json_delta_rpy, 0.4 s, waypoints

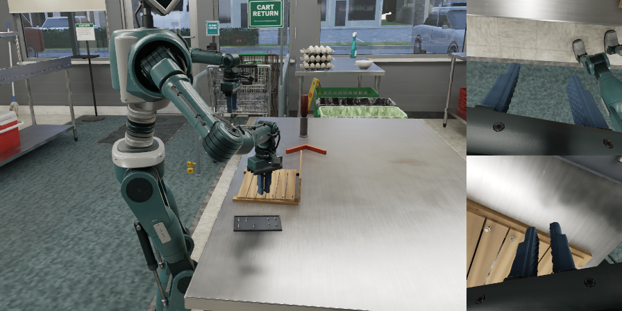R 361 -207 66, -2 6 -100, -94 -33 0, 15. L 373 336 230, 0 0 -100, -50 -86 1, 56. Base. Camera -9 -1483 631, 19 93 -32, 98 -21 -2

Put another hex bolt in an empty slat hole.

{"right": {"position": {"x": -8.1, "y": -51.7, "z": 2.4}, "rotation": {"roll": 19.9, "pitch": 6.8, "yaw": -12.8}, "grip": 0.15}, "left": {"position": {"x": 0.1, "y": 0.0, "z": 0.2}}, "base": {"forward": 0.1, "left": 0.0, "turn_left": 0.0}}
